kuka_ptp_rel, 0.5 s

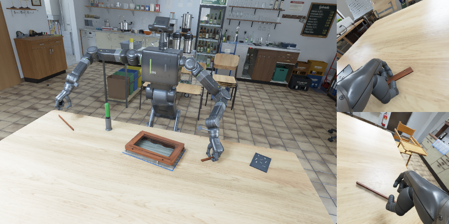R joints 57 90 -81 92 65 -31 54, 427 -572 104, 9 16 -98, 85 -52 -1, 13, tips 18 27 106, 17 67 108, 6 44 74, -10 40 66, -22 39 59. L joints 18 54 -29 84 28 -51 66, 500 459 -6, 12 -15 -98, -79 -61 0, 4, tips 18 -33 104, 18 -61 105, 7 -44 68, -10 -40 60, -20 -40 55. Torso joints 312. Base. Camera 1499 377 779, -87 -17 -45, -23 97 7

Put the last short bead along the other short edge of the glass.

R: PTP_REL {A1 -0.02, A2 0.04, A3 -0.02, A4 0.00, A5 0.04, A6 0.07, A7 -0.03}
R: GRIP(13.2)
L: PTP_REL {A1 -0.08, A2 0.92, A3 0.44, A4 1.71, A5 0.57, A6 -1.28, A7 0.26}
L: GRIP(0.2)
L: SET_thumb({thumb_x 1.0, thumb_y -3.3, thumb_z -0.3})
L: SET_index({index_x 1.0, index_y 3.7, index_z -0.2})
L: SET_middle({middle_x 0.0, middle_y -1.1, middle_z -3.9})
L: SET_ring({ring_x 0.1, ring_y -0.9, ring_z -2.6})
L: SET_little({little_x -0.7, little_y -0.5, little_z -2.6})
